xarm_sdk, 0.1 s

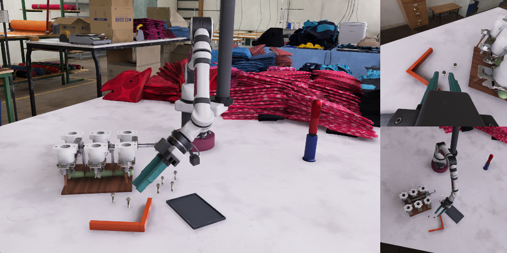R 506 74 63, 58 -46 -67, -64 -77 -2, 25. Camera 1215 547 495, -87 -40 -30, -43 90 3
arm.set_servo_cartesian([505.6, 73.6, 63.4, -178.3, -48.0, -41.0])
arm.set_gripper_position(261)

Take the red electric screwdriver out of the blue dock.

arm.set_servo_cartesian([494.8, 103.9, 96.5, -179.2, -47.1, -39.8])
arm.set_gripper_position(336)
